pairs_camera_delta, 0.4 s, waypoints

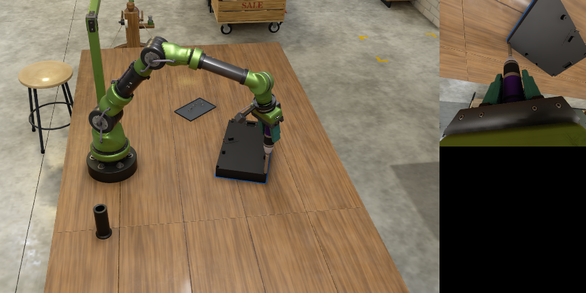R 161 -40 1606, 20 65 74, -62 -50 61, 40. Camera 1902, 3 -79 -61

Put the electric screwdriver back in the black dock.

position x=-43 y=-7 z=-68 rotation rx=-0.6 ry=+17.8 rz=+13.6 grip=-10
